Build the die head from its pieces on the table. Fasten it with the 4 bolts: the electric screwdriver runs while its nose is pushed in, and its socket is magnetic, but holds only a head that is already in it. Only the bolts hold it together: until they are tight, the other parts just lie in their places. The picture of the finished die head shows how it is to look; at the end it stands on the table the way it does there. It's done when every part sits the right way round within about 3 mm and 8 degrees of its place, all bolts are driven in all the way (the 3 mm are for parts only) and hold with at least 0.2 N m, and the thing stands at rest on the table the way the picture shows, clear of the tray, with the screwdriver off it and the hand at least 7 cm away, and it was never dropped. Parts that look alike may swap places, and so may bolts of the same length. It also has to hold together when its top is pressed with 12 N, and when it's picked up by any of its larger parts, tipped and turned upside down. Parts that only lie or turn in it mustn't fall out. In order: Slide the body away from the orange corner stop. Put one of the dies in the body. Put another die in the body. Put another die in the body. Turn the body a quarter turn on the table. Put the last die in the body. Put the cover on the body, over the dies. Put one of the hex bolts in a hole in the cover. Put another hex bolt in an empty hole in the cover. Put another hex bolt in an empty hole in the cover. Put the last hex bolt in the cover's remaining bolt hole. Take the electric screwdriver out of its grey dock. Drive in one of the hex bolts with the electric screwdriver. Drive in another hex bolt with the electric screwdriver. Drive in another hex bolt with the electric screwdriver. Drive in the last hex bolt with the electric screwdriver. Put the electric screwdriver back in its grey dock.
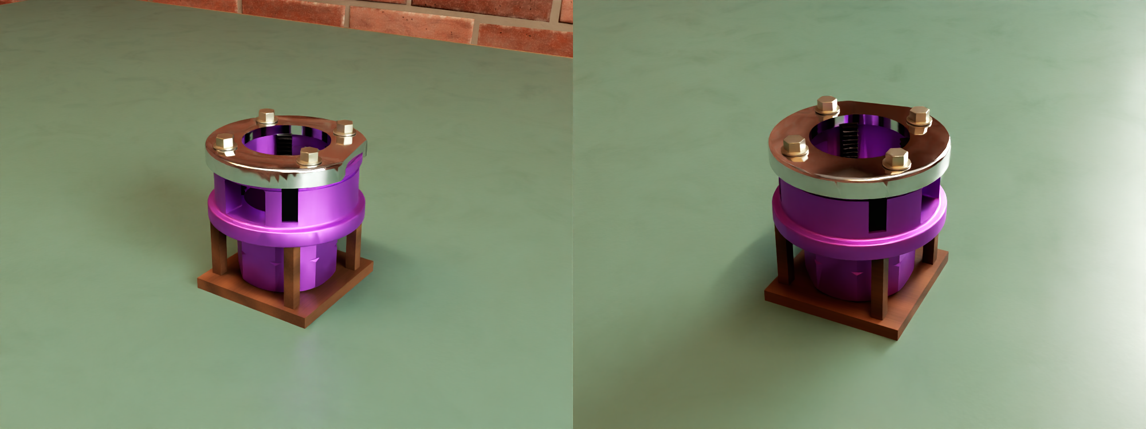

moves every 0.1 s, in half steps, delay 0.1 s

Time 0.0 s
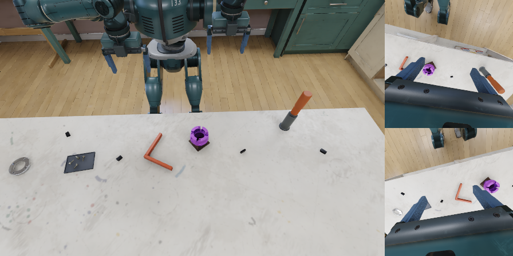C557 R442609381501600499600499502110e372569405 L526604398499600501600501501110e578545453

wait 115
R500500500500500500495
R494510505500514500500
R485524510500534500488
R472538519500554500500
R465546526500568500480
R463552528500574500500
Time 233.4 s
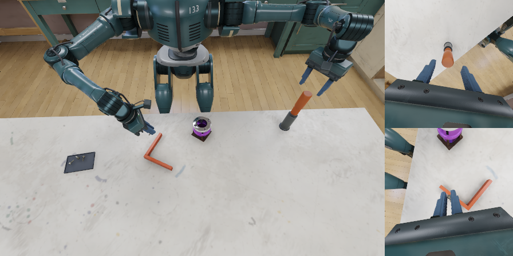C557 R457658350544589511540492409011e376606394 L602621368499600500442500582061e615589438

R597480528514516478500
R597482528514514478500
R595486526516512480500e536514478
R589488523516512482500
R576488518512510485500
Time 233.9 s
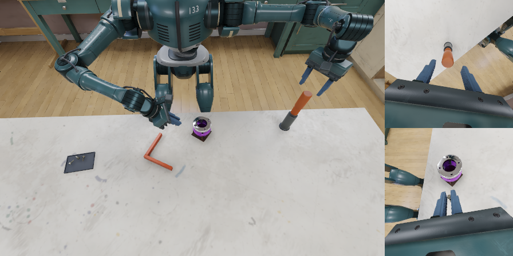C557 R486654358563576517526500403011e387611388 L602621368499600500442500582061e615589438

R560488516508508485500
R544492514507506489500
R529494509505504493500
R515498505
hold
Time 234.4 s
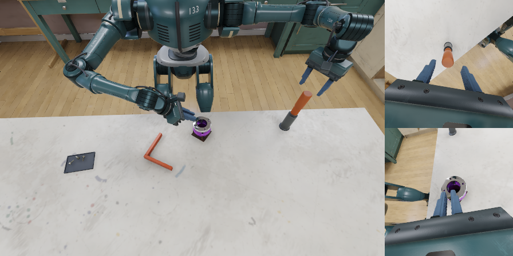C557 R497652361570569518521504402011e391614386 L602621368499600500442500582061e615589438

hold
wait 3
R504500500
R523502504
R541504506
R551506507
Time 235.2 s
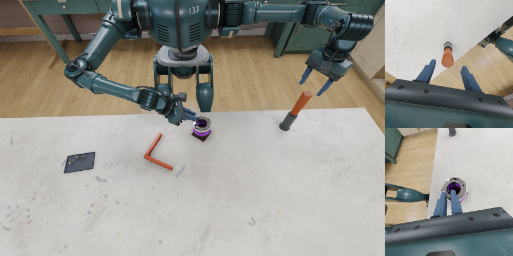C557 R498652361570569518521504402011e393614385 L602621368499600500442500582061e615589438

R555506506
R555506506
R549508507
R535512504
R522516502
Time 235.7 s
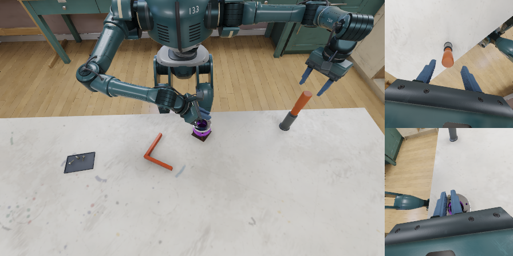C557 R513654363570569518521504402011e404615381 L602621368499600500442500582061e615589438

R510512501
hold
hold
hold
hold
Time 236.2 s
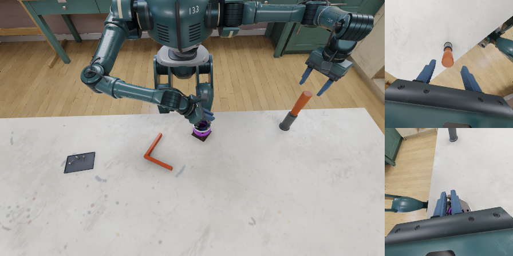C557 R516656363570569518521504402011e407617381 L602621368499600500442500582061e615589438

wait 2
R498504498
R498506498
R500506500
R500504502502500498500
R500502502501500494500
R498502500503500488500
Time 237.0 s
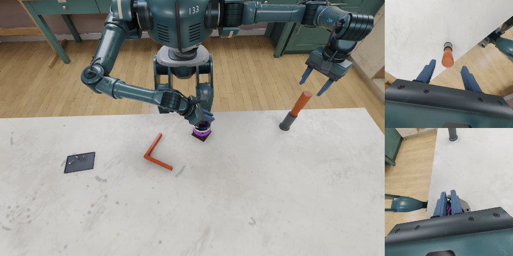C557 R515657363570569518521504402011e407617381 L602621368499600500442500582061e615589438

R498502500506500479500
R498500500509500471500
R496500500509500469500
R496502500509500469500
R496502500509500471500
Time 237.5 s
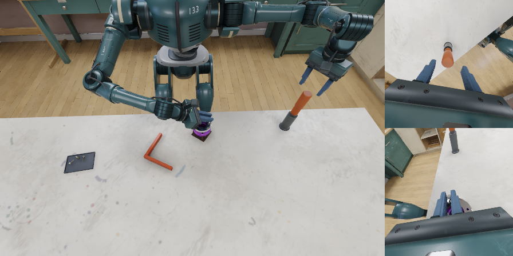C557 R514657363585549521522505403011e401631388 L602621368499600500442500582061e615589438

R496502500507500473500
R496504500507500475500
R496504500506500477500
R498504500506500481500
R498504500505500485500
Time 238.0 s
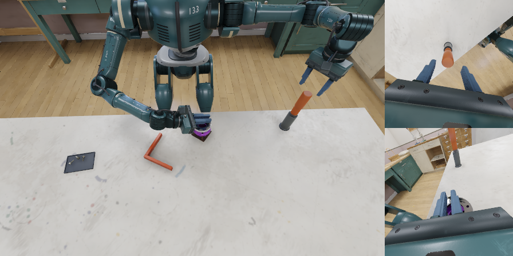C557 R513658363593528523523506403011e401640395 L602621368499600500442500582061e615589438

R498504502503500490500
R500502502
hold
hold
hold
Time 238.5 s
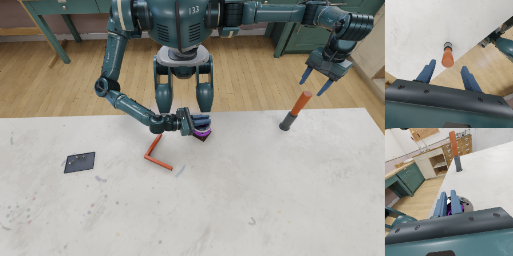C557 R513658363595520524523506403011e402644397 L602621368499600500442500582061e615589438

hold
R500500502
R500502502
R500502502500498500500
R498504502
R500504500
R500504496
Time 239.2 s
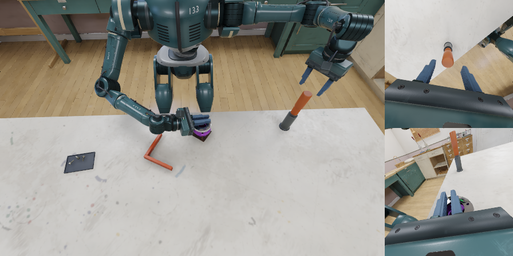C557 R512658363595520525524506403011e402644397 L602621368499600500442500582061e615589438

R502504496
R504504496
R504504498
R504504500
R502504502
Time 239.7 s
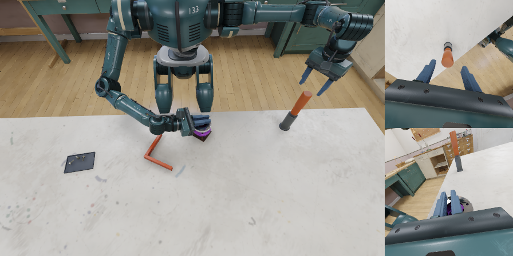C557 R513658363595520525524506403011e403644397 L602621368499600500442500582061e615589438

hold
R500504502
hold
hold
hold
Re505512508
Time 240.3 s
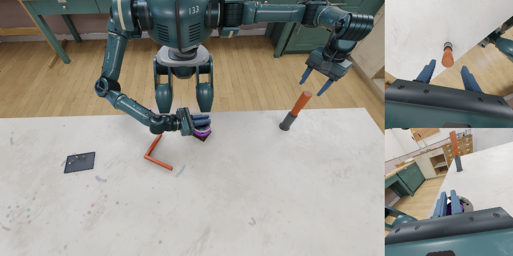C557 R513658363595520525524506403011e402644397 L602621368499600500442500582061e615589438

R502504502500500502514
R502504502500500502511
hold
hold
hold
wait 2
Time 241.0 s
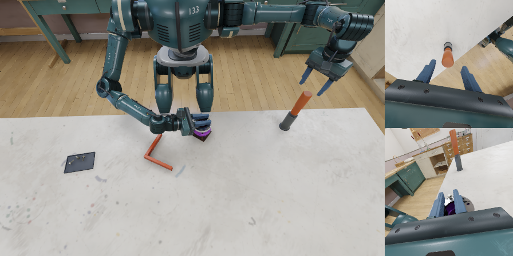C557 R513659363595521525524506403022e403645398 L602621368499600500442500582061e615589437

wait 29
R500498500
R500478500501502508500
R494458497502502520500
R461464488504504538500
R421484478505508552504
R399500472506510556500
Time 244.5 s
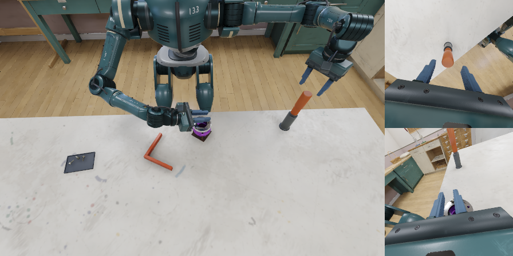C557 R509653362591535523521511403022e398636393 L602621368499600500442500582061e615589437

R394508471506512554500
R395510473505512550500
R393508475503514550500
R391508475505518548500
R393508473509524543503
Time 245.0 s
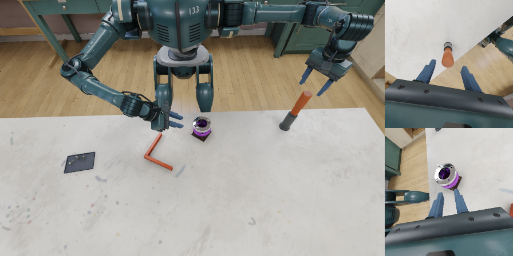C557 R478654354563576515497522402026e382613391 L602621368499600500442500582061e615589437

R393508477514530537500
R393504481517536530496
R394502483517542526500
R396502485519548524500e463470528
R397502481518550522500
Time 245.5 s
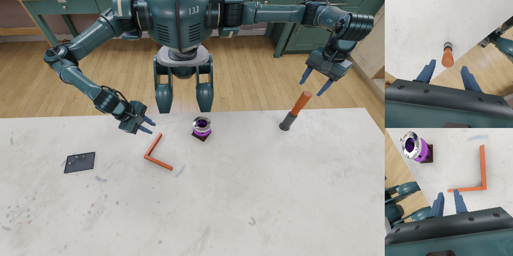C557 R451655349543590511462528412024e374606396 L602621368499600500442500582061e615589437

R397502477516550522500
R399504474514552523500
R399502472512552521500
R397502473512552521500
R395500475510554521500
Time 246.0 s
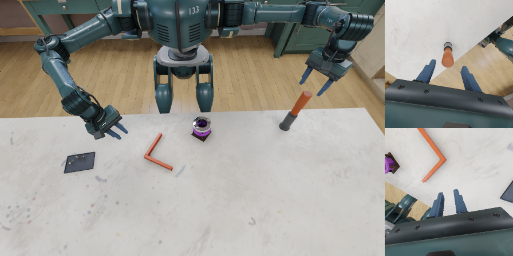C557 R423656343528596507421528446024e367601402 L602621368499600500442500582061e615590437

R399500474508554519500
R401502476506554519500
R399506478504552520500
R397512481502552518500
R400526482502550516500
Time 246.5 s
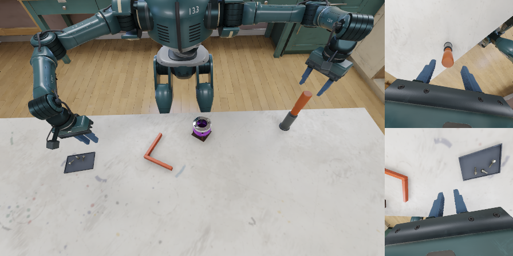C557 R391657336512599504401512500024e363599406 L602621368499600500442500582061e615590437

R410540481500546516500e500502500
R430548481499538512500
R448548483499530510500
R463544488499522508500
R473534489499514506500
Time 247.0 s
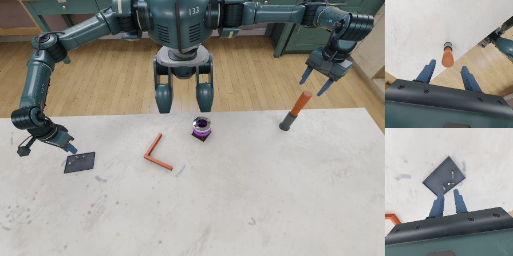C557 R371668332501600502407501536024e365602405 L602621368499600500442500582061e615590437

R483518494498508502500
hold
R500500500
hold
hold
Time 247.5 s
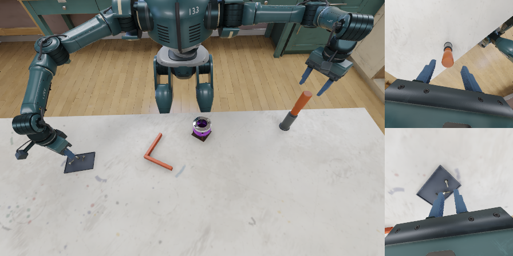C557 R368671330500600501409500541024e365603404 L602621368499600500442500582061e615590437

hold
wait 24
R497506490500500500497
R491514473
R488522467
R490528477
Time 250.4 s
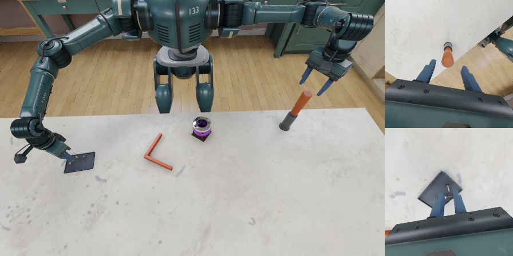C557 R367673327500600501409500541021e368604401 L602621368499600500442500582061e615590437

R493528489
R495520494
R498512498
R502508500
R502506500
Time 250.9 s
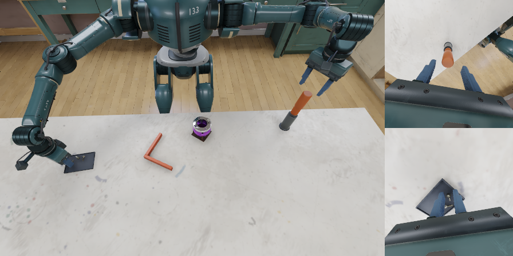C557 R366679324500600501409500541021e373607397 L602621368499600500442500582061e615590437

R502506500
R500504500
hold
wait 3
R500502498500500500479
hold
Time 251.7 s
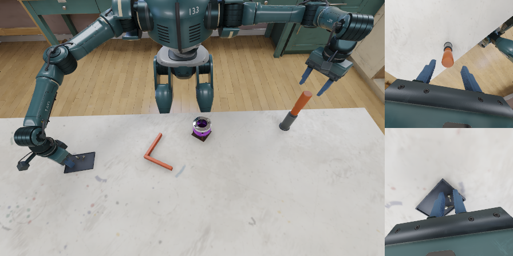C557 R366680324500600501409500541020e373607397 L602621368499600500442500582061e615590437

hold
hold
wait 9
R500500500500498500500
R500480502500492500500
R500452504500482498500
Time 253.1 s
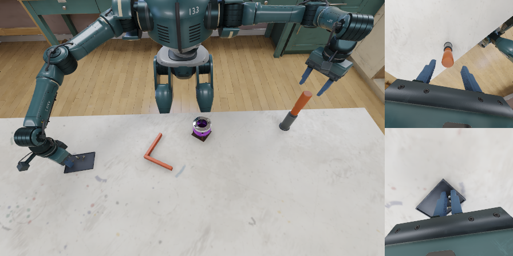C557 R366679324500600501408500539011e373607397 L602621368499600500442500582061e615590437

R515428508501464494500
R533420513501446490500
R562440518501438488500
R587468521501440488500
R599488524499444490500
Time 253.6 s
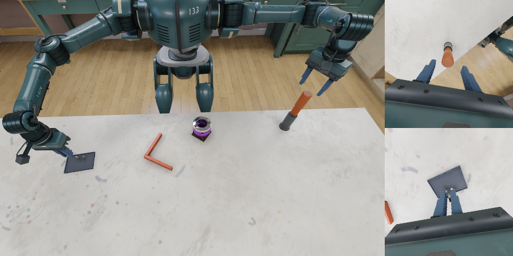C557 R376663327507600502400507497011e368601401 L602621368499600500442500582061e615590437

R599496526497448490500
R599500528497450488500
R603502527497450488500e504500498
R606502529495450488500
R606500531495450488500
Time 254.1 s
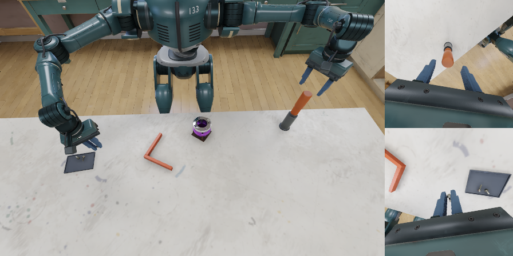C557 R404662334514599504415514450011e367601402 L602621368499600500442500582061e615589437

R602500534495450488500
R598498534493452489500
R600500532491452489500
R604500531491450489500
R606500529491450489500e531506471
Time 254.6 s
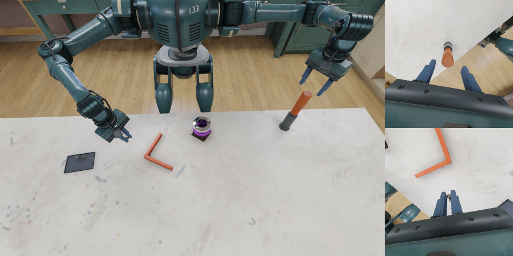C557 R432662343522597505449516416011e371603398 L602621368499600500442500582061e615589438

R604500529491452487500
R602496532490454485500
R600492534490456481500
R602490532491460475500
R604490529492464467500
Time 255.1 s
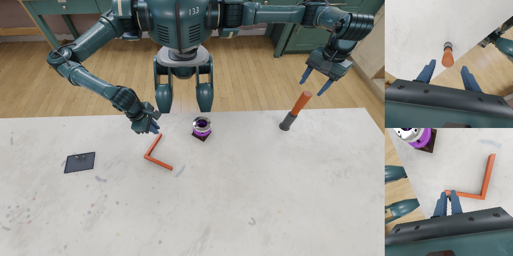C557 R460661352533594508493511401011e380606391 L602621368499600500442500582061e615590437

R604484529494468460500
R601480528494472458500
R593478524494476460500
R581480522496482464500e526528495
R562482516497488470500
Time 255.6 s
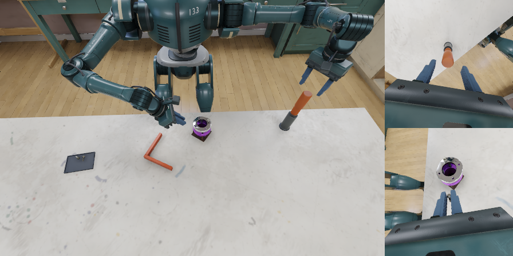C557 R490655360563576516524501403011e389616387 L602621368499600500442500582061e615590437

R547486511496490478500
R527494507497494486500
R508498503
hold
hold
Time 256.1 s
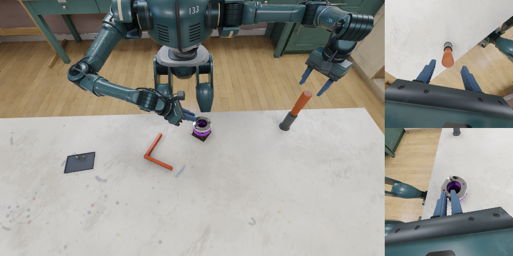C557 R496653361570569518528496404011e391619387 L602621368499600500442500582061e615589438

hold
R500500500
R502500498
R521502488
R542506477
R553506472
R553506470
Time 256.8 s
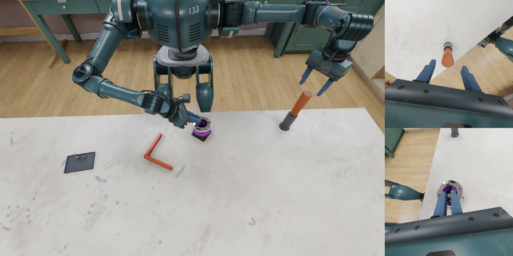C557 R502654358570569518528496404011e396619385 L602621368499600500442500582061e615589438

R542512477
R529518489
R514514497
R504504500
hold
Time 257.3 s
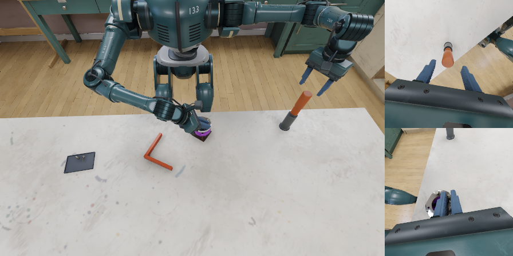C557 R511657354570569518528496404011e407621382 L602621368499600500442500582061e615589437

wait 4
R500500498
R500500496
R502502498
R502504500
R500504500502500496500
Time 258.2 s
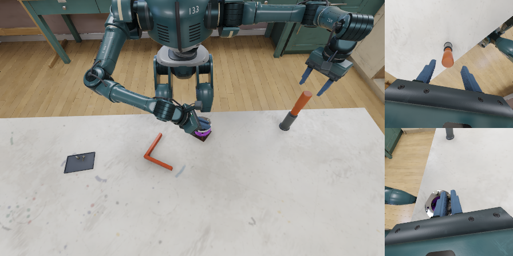C557 R511657354570569518528496404011e407621382 L602621368499600500442500582061e615589438

R498500500503500488500
R496500498506500479500
R496500500507500473500
R496500500509500469500
R496502500509500469500
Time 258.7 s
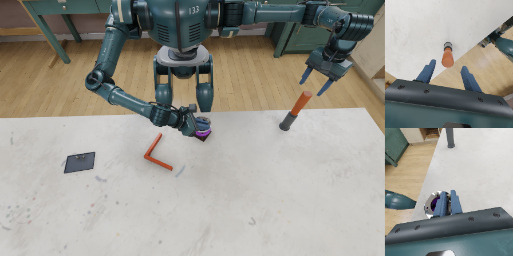C557 R510657354579557520527496404011e405627385 L602621368499600500442500582061e615589438

R496502500509500471500
R496502500507500473500
R496502500507498475500
R494504499506498479500
R494504499504500481500
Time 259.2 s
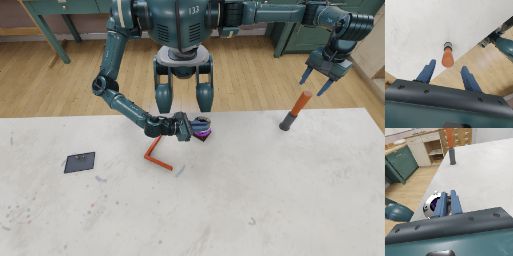C557 R509658353592532523526495404011e404639392 L602621368499600500442500582061e615589438

R496506500504500483500
R496506500503500490500
hold
R498502500502500500500
hold
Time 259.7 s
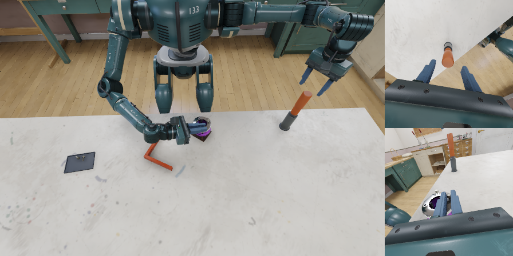C557 R508659353595520524526495403011e406644396 L602621368499600500442500582061e615589438

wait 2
R500500502
R500502502
R500504502
R500504504
R498504504
R496504502
hold
R496504500
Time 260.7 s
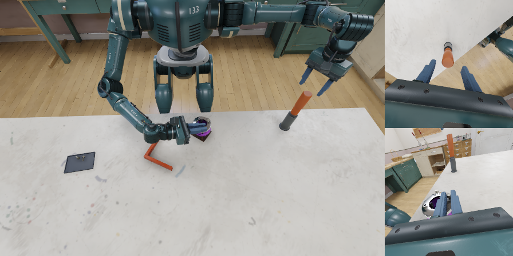C557 R508659353595519524525495403011e406644396 L602621368499600500442500582061e615589438

hold
R498504498
R498504500
hold
R500504502
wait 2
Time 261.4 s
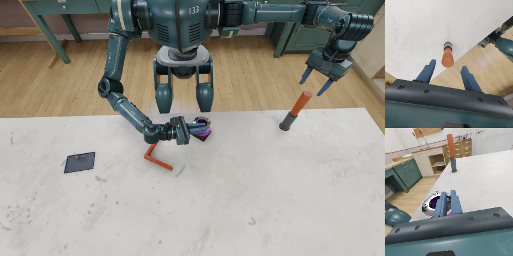C557 R508659353595519524525495403011e406644396 L602621368499600500442500582061e615589437

hold
hold
R500504502500500502514e504506504
R500504502500500502511
hold
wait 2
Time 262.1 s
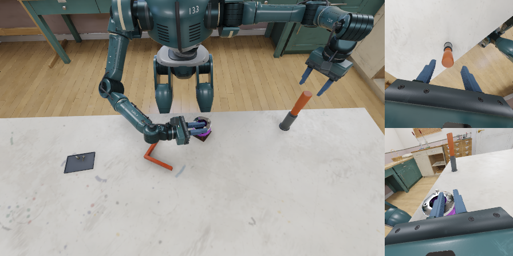C557 R508660353595520524525496403022e406645396 L602621368499600500442500582061e615589438

hold
hold
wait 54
R500488500496498504500
R498466500493498509500
R480456498486498518500
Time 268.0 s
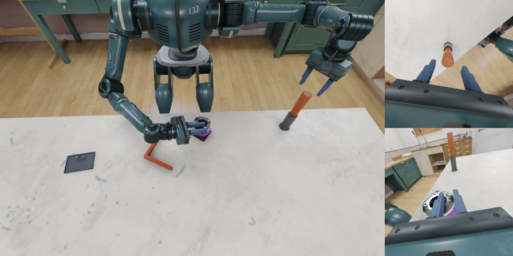C557 R508659353595521524526495404022e406644396 L602621368499600500442500582061e615589438

R443466490479496528500
R412482481475494533504
R397494479477494533500
R395502479481492530497
R395504481481492528500
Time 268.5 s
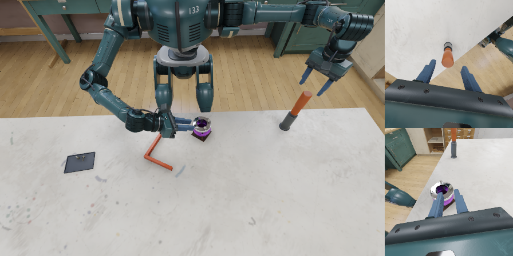C557 R491651350585548521532484407026e392630392 L602621368499600500442500582061e615589438

R395506481481492528500
R395506479483490528500
R397508477483490528500
R401510476483490528500
R401510476483488528504
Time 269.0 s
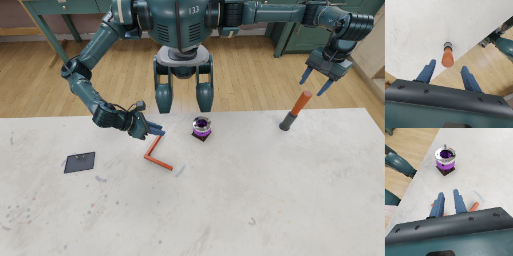C557 R460653344565574516546478414022e379619395 L602621368499600500442500582061e615589438

R399508474483484528500
R397506477481480526500
R397506479478474524497
R395508481478470524500
R396508483478466524500
